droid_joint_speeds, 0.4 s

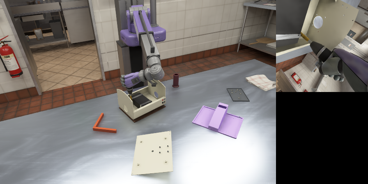R joints 12 75 210 -67 -105 16, 557 -302 169, -93 -33 -19, 37 -89 -26, 0, tips 37 65 102, 19 31 75, 5 28 74, -8 26 68, -19 28 64. Torso joints 692. Base. Camera 1535 -523 711, -81 26 -53, 34 94 -6

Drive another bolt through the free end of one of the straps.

[0.01, 0.00, -0.007, 0.00, 0.01, 0.00, 1.00, 0.000, 0.000, 0.000, 0.000, 0.000, 0.000, 0.003, 0.003, -0.002, 0.000, 0.000, 0.000, 0.000, 0.000, 0.000, 0.000, 0.000, 0.000, 0.000]
